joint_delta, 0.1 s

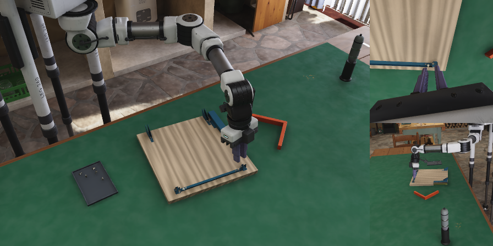R joints -37 91 92 83 92 79 155, 855 -66 67, 15 -6 -99, 37 93 0, 18. Torso joints 575. Base. Camera 1059 -824 896, -34 66 -67, 89 46 0

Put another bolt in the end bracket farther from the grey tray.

R519520502526474549470502
